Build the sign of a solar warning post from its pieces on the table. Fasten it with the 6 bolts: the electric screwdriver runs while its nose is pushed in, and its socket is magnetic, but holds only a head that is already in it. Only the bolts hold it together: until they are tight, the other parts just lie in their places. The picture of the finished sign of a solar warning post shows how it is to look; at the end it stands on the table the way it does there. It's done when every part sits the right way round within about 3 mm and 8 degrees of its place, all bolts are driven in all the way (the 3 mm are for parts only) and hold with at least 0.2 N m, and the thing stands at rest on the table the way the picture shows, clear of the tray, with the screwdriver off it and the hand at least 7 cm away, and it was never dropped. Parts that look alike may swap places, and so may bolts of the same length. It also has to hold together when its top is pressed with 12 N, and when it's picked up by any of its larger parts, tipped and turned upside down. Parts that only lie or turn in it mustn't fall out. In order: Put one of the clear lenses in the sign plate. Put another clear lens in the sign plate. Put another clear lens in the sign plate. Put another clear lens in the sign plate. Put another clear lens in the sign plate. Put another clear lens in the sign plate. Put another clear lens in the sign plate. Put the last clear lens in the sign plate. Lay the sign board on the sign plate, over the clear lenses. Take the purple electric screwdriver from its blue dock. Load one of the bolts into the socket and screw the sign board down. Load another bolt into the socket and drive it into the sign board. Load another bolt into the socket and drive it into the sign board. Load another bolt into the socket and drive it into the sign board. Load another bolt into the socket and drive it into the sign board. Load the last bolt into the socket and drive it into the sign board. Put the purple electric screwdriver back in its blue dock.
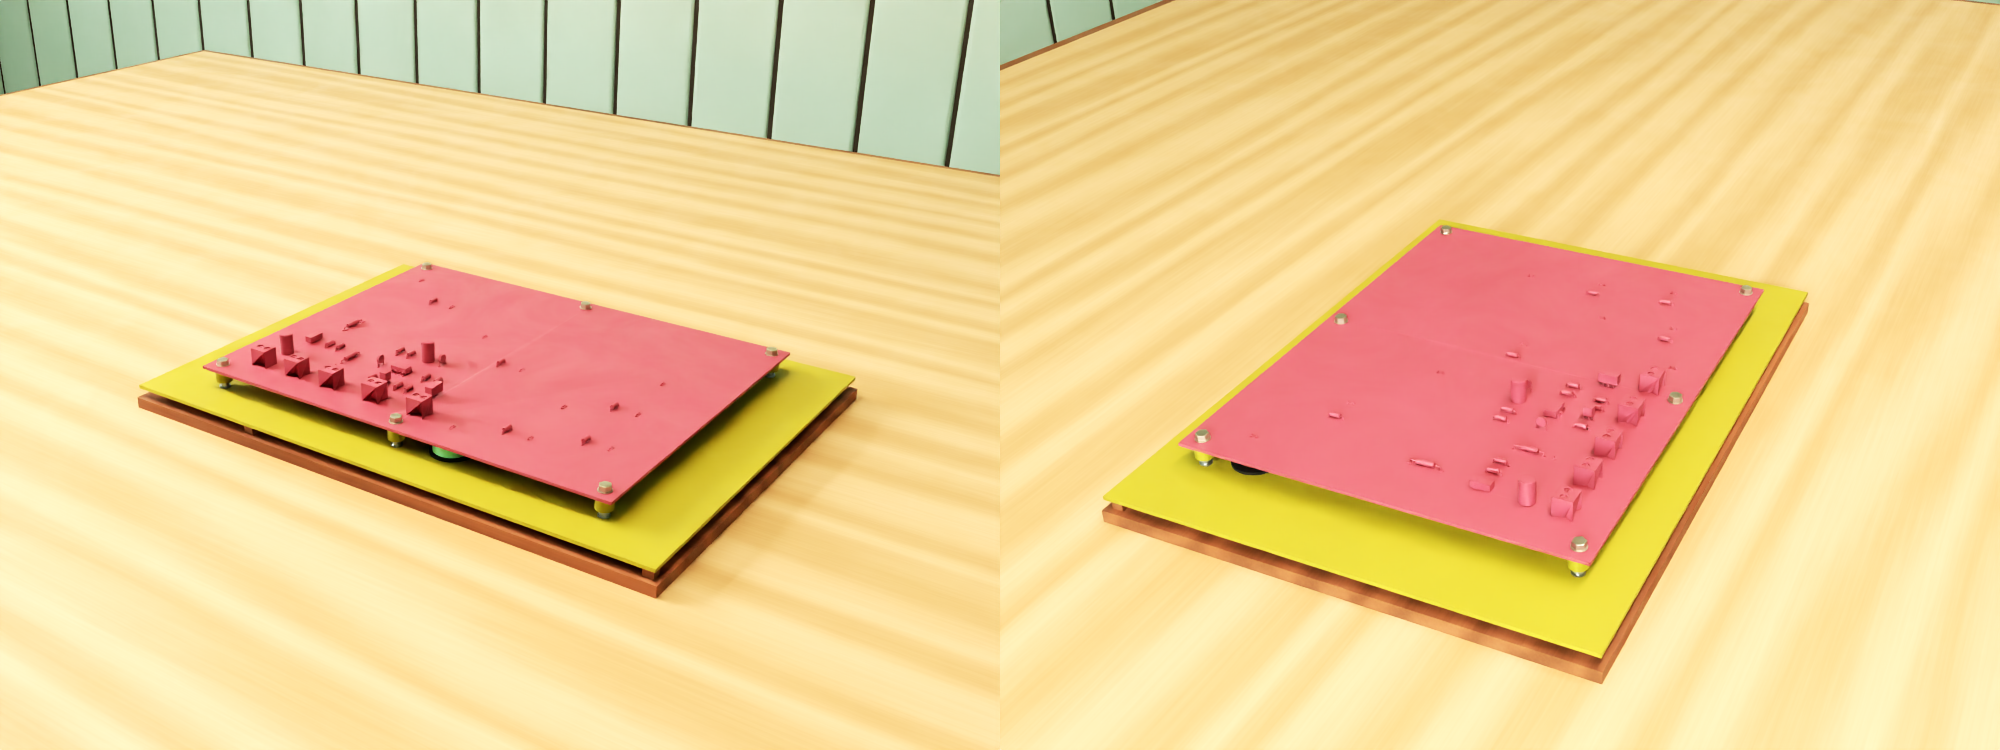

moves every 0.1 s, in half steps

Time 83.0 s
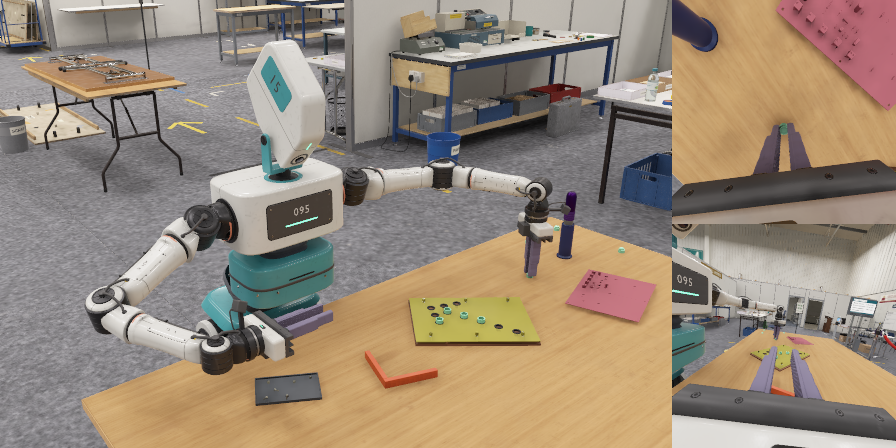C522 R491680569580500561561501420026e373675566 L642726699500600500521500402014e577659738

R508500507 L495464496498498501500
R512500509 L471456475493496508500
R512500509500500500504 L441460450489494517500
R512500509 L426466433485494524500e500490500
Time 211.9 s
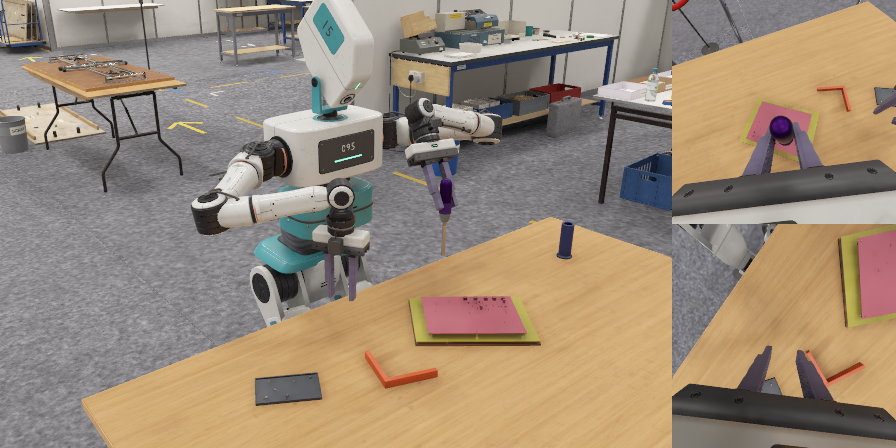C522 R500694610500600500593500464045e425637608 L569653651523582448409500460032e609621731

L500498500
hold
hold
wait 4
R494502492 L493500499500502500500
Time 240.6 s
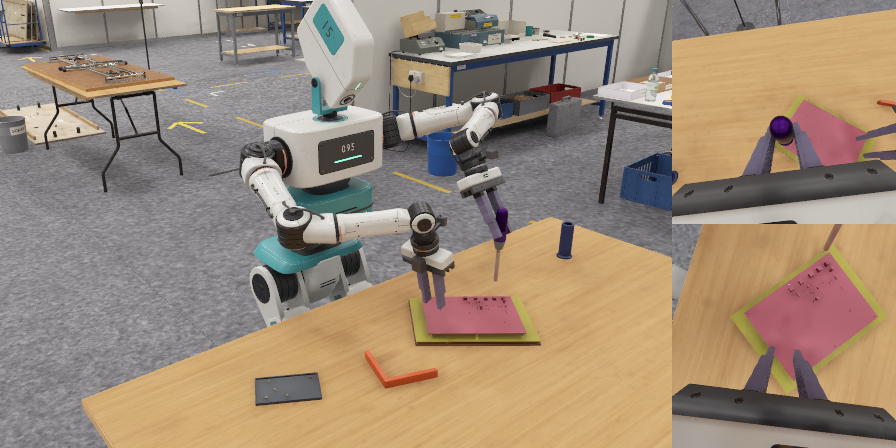C522 R560711628516597516569501428035e472649614 L609675653537583458424500435032e612611751

R525516484476500522504 L569540511499486498500
R522524486477500521500 L540540508499492498500
R518534488480500518500 L514534504
R510538493489500508500 L501518502
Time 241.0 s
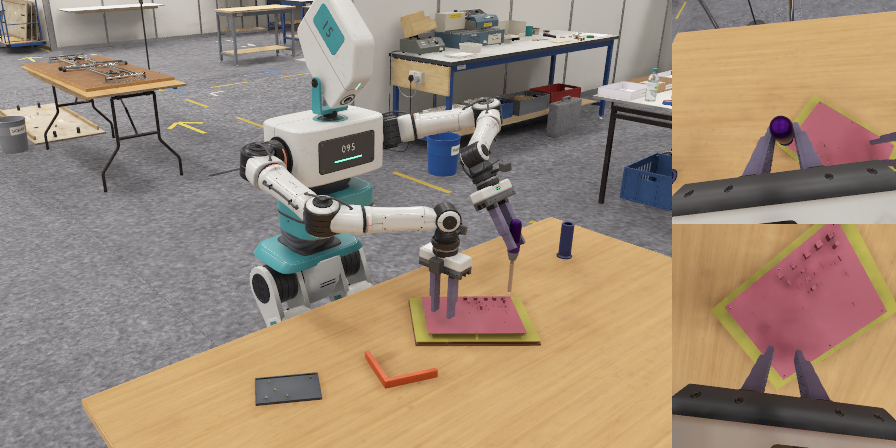C522 R565717625501600501570500428039e489645622 L617683655540582459428500431032e613616753

R501534497495500503497
R500518500 L497496499
R500504500
hold
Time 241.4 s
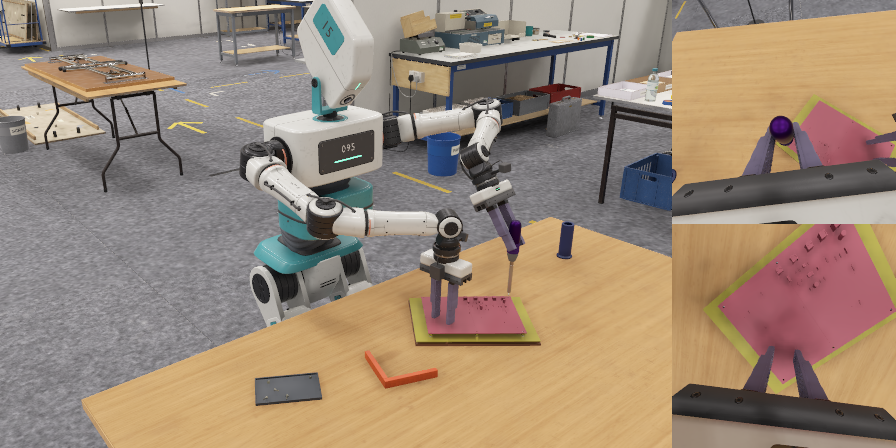C522 R565720625500600500569500428036e490647624 L617683654539582459428500431032e613616753

hold
R500500500
hold
hold
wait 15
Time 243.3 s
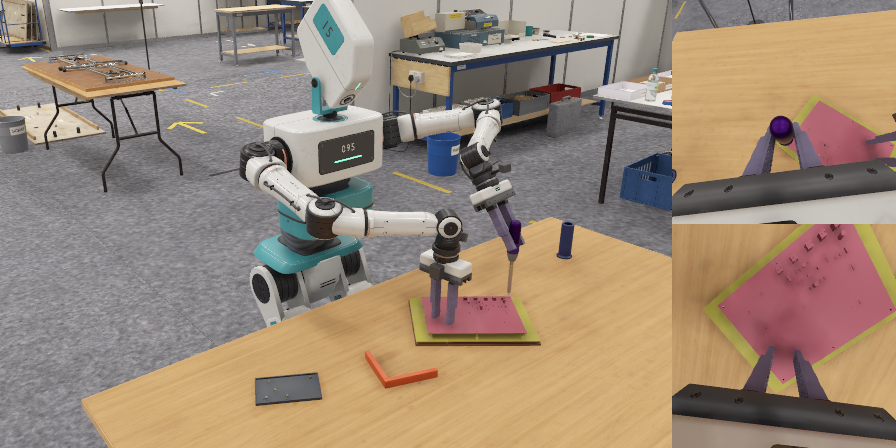C522 R565720625500600500569500428036e490647624 L617683654539582459428500431032e613616753

R500504500 L499502498
R500508500 L498508496
R501508502 L499508498
R501508502 L500504500
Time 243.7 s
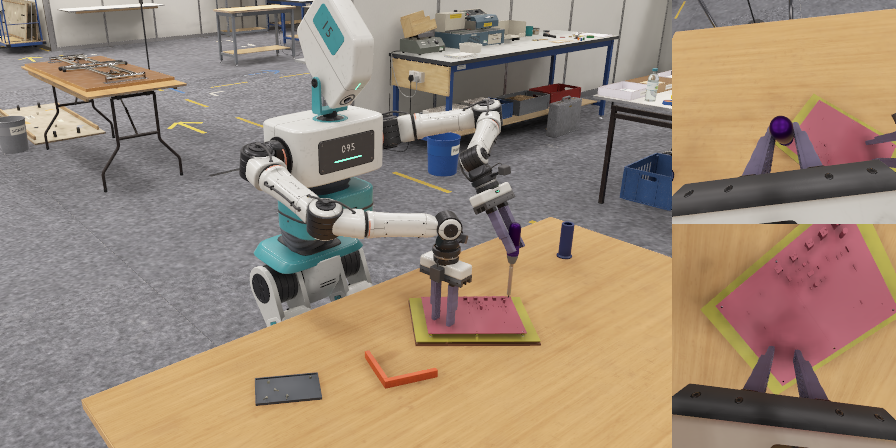C522 R565722625500600500569500428036e490648624 L617685654540582459428501431032e613616752

R501506502
R500508500 L500500500
L501500497
R498510501
L499502498
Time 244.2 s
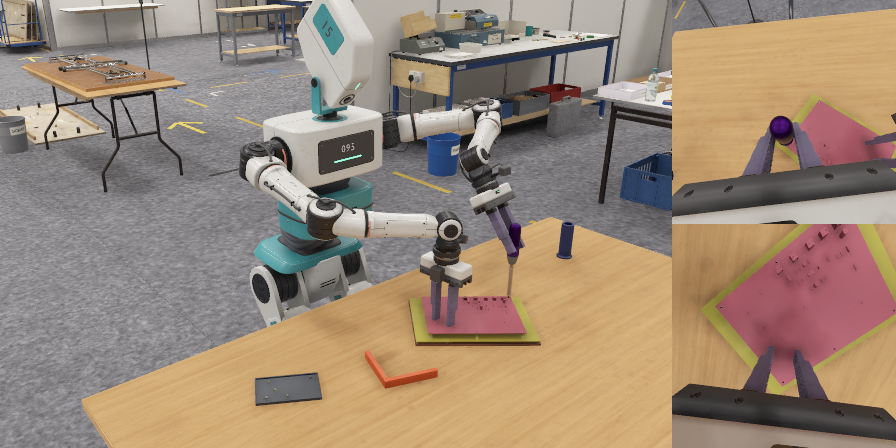C522 R565722625500600500570500428036e490648624 L617685654540582459428501431032e613617751

L498502501
L499504503
hold
L500506500
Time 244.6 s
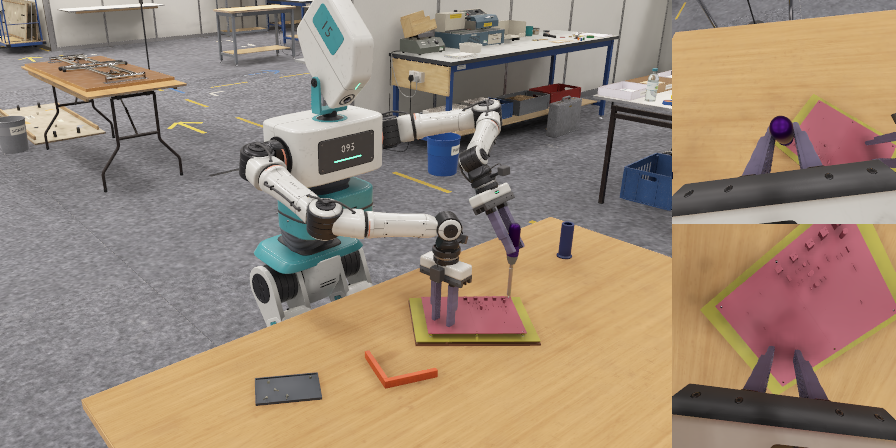C522 R565722625501600500569500428036e490648624 L617685654540582459428500431032e613617752

L500506500
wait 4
L500504500
L500500500
L501500502
hold
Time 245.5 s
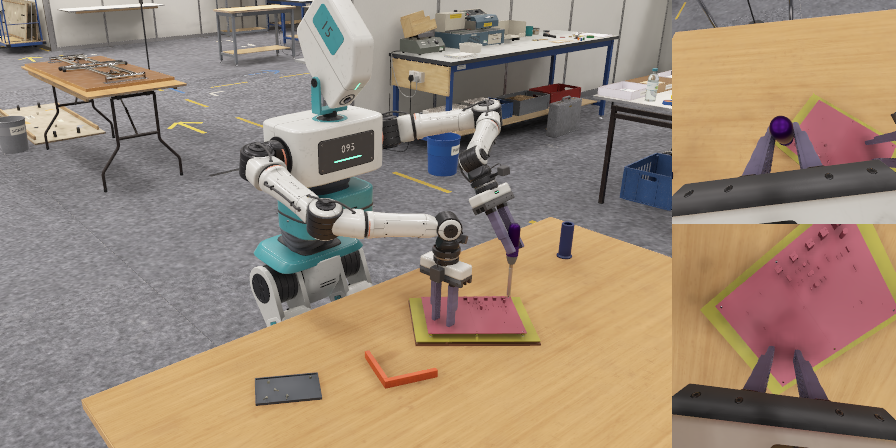C522 R565722625500600500569500428036e490648624 L617685654540582459428500431032e613617752

hold
L500498500
hold
L499498498
L498498496
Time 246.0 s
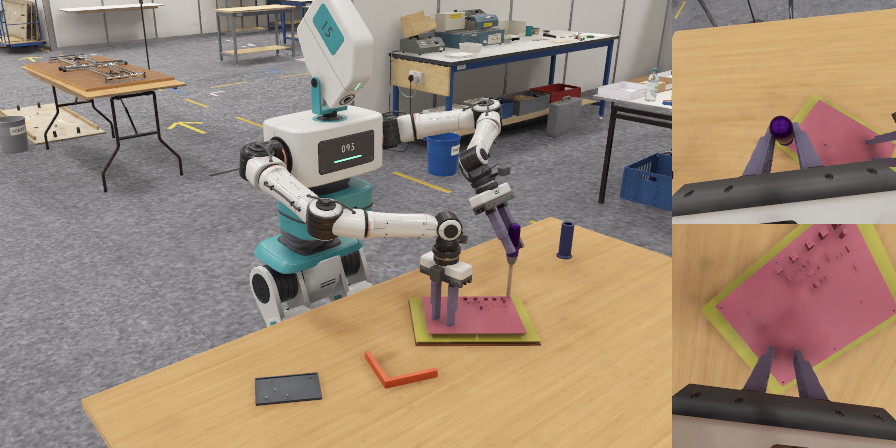C522 R565722625500600500569500428036e490648624 L617685654540582459428501431032e613617752

hold
L501498497
L504498498
L504498500e499494503
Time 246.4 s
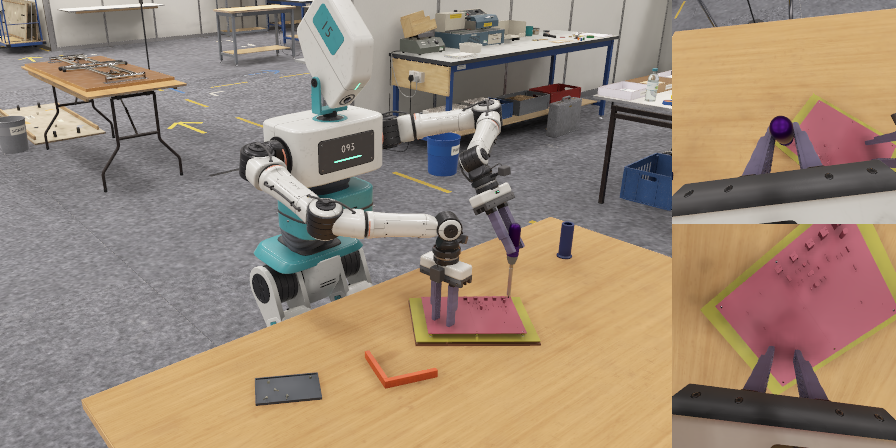C522 R565722625500600500569500428036e490648624 L617685654539582459428501431032e613617751

L505500502
L502500504
L500500504
L497500504
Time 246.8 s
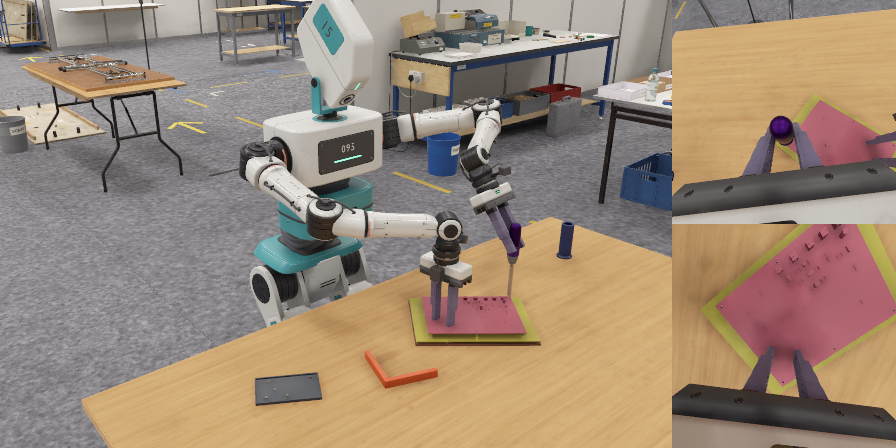C522 R565722625500600500569500428036e490648624 L617685655540582459428500431032e613616752

L496500500
L494500497
L495500496
L500500496
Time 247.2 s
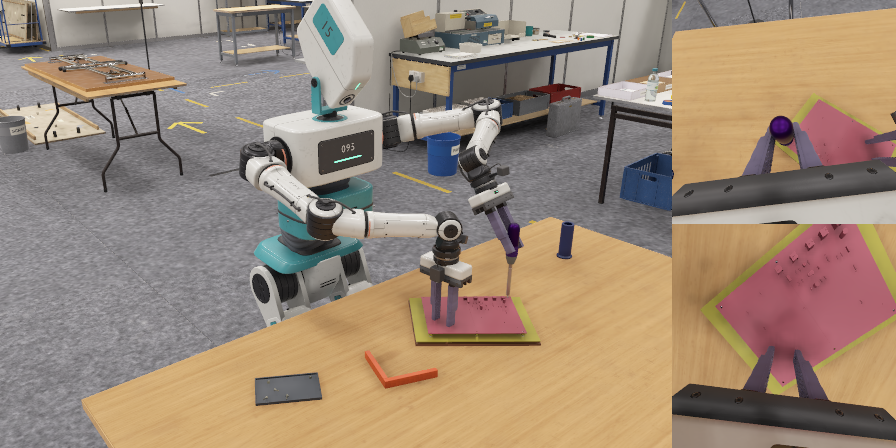C522 R565722625500600500569500428036e490648624 L616685654540582460428501431032e613616752

L502500495
L503500494
L505500497
L505500502
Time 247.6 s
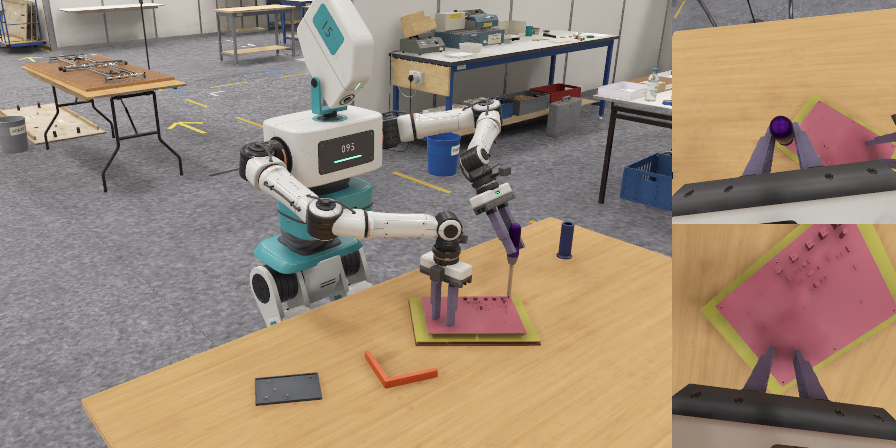C522 R565722625500600500569500428036e490648624 L617685653539582459428500431032e613616751

L506500503
L502502504
L496504502
hold
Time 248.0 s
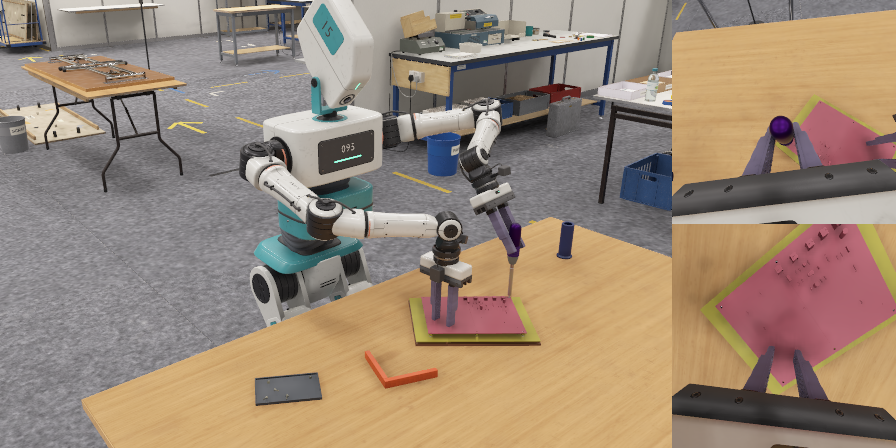C522 R565722625500600500569500428036e490648624 L617685654540582459428501431032e613616752

L498504501501500502500
hold
hold
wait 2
L500500500
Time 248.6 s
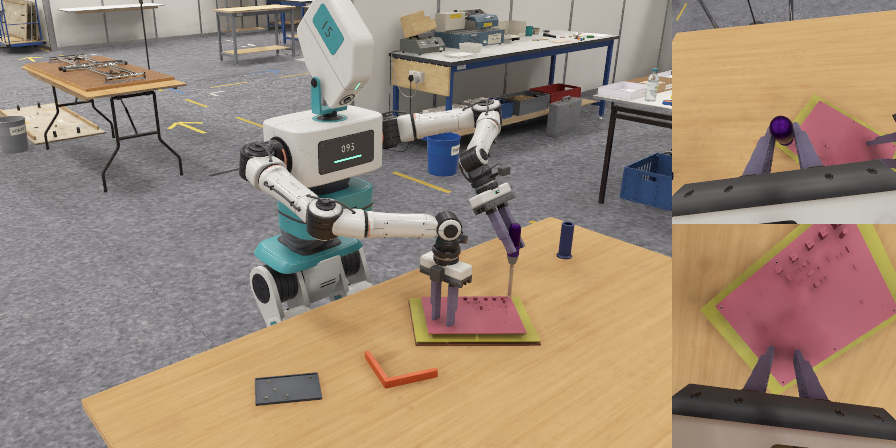C522 R565722625501600500569500428036e490648624 L617685654540582459428501431032e613616752

L502494499
L501490497
L501488497
hold
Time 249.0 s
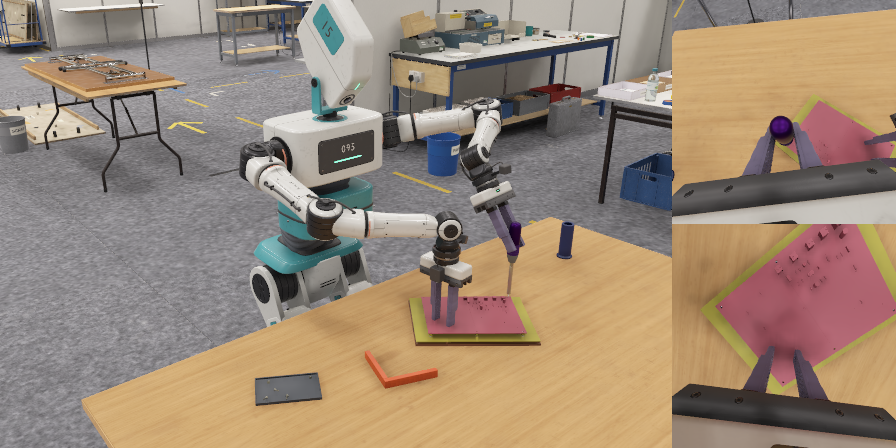C522 R565722625500600500569500428036e490648624 L617684654539583459428500431032e613616752

hold
hold
hold
hold
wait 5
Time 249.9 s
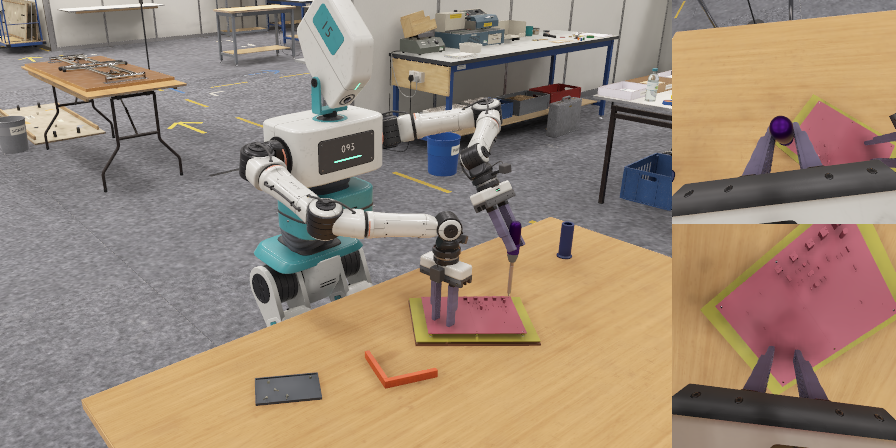C522 R565722625500600500569500428036e490648624 L617684654539582459428500431032e613616752

hold
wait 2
L500502500
L501504502
L501504502
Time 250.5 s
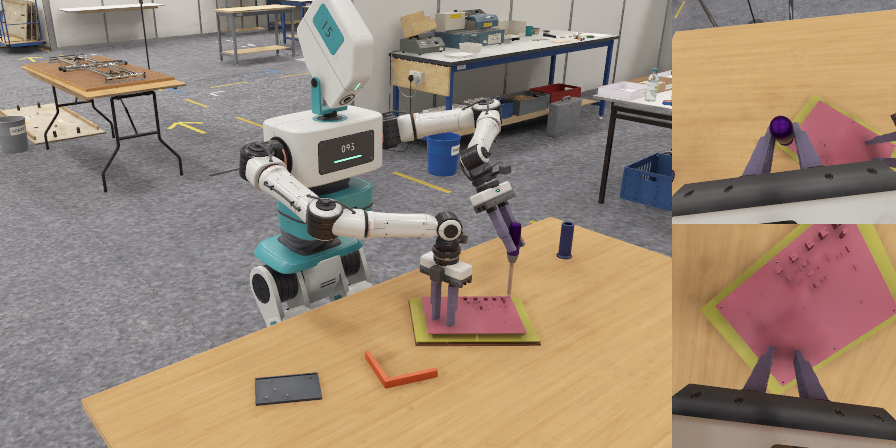C522 R565722625500600500569500428036e490648624 L617684654539582459428500431032e613616752

hold
hold
L500502500
hold
L499502498
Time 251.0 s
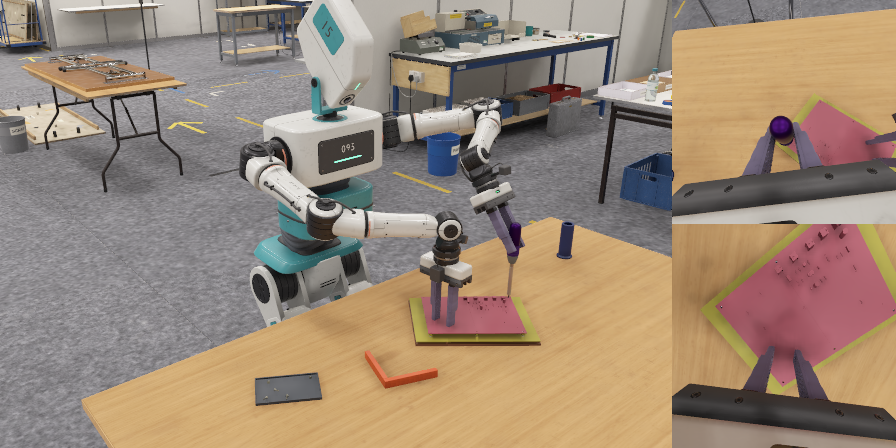C522 R565722625500600500569500428036e490648624 L617685654539582459428500431032e613616752

L501504497
L501506497
hold
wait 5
L500502500
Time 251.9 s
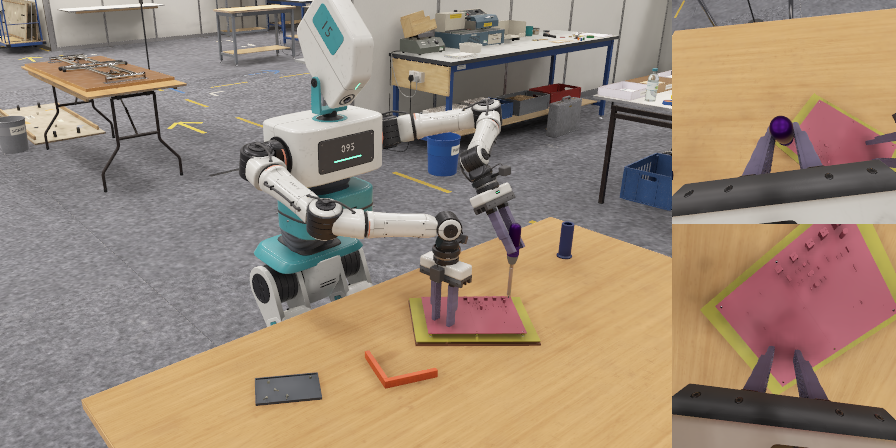C522 R565722625501600500569500428036e490648624 L617685654539583459428500431032e613616752

L500500500
L502500499
L504500498
L504500500
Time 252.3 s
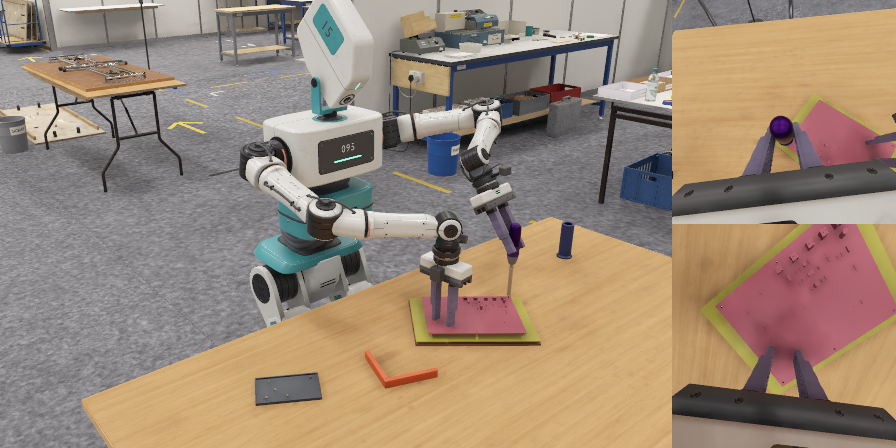C522 R565722625500600500569500428036e490648624 L617685654539583459428500431032e613616752

L504500503
L501500502
L499500503
L498500501
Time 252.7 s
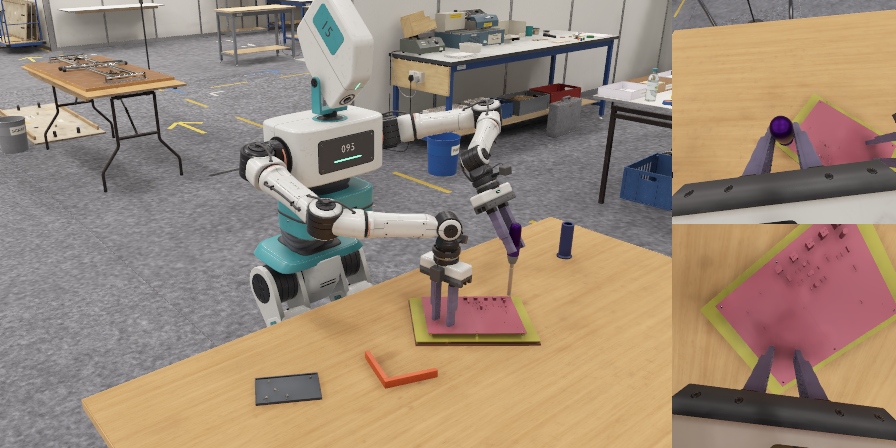C522 R565722625500600500569500428036e490648624 L617685654539582459428500431032e613617753

L497500499
hold
L498502496
L502502495
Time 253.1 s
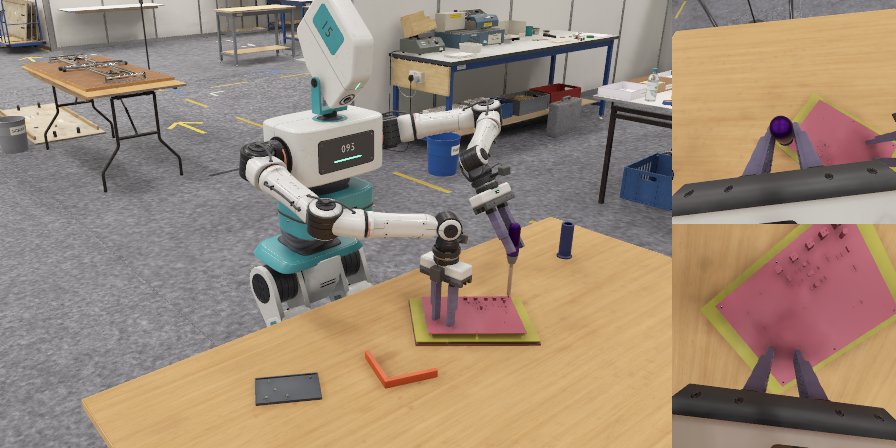C522 R565722625500600500569500428036e490648624 L617685654540582459428501431032e613616752

hold
L504500498
L504498500
L505498502
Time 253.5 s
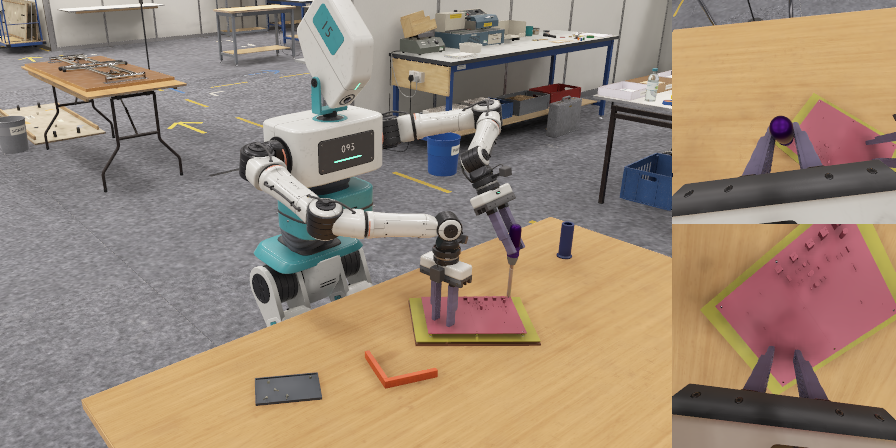C522 R565722625500600500569500428036e490648624 L617686654539583460428500431032e613617752

L504498503
L500498504
L498498505
L496498502
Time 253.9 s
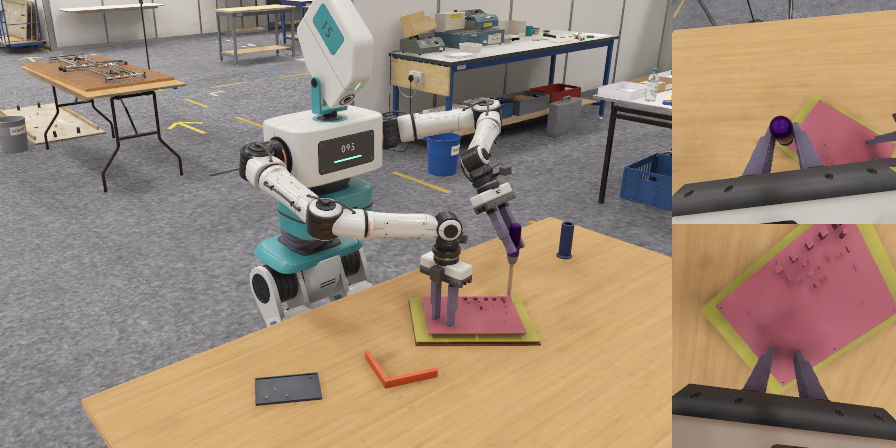C522 R565722625500600500569500428036e490648624 L617685655539582459428499431032e613617753

L496500500
L495500496
L497500495
L502500495
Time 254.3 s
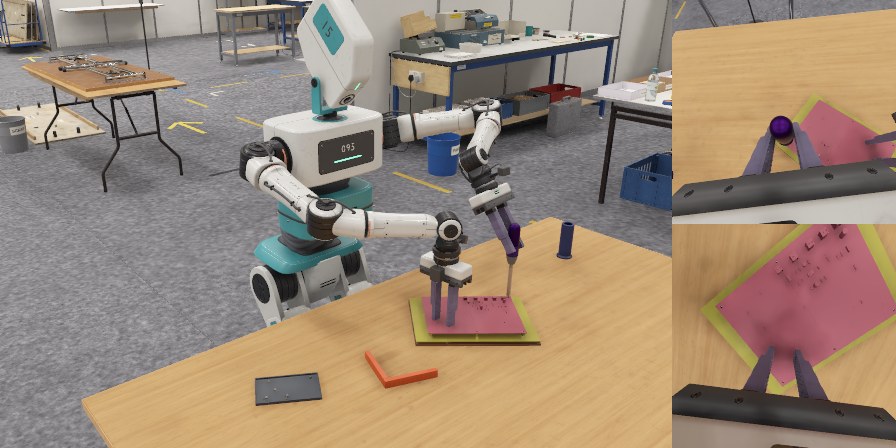C522 R565722625500600500569500428036e490648624 L617685654540582459428501431032e613617752

L503500494
L503500496
L501502502
hold
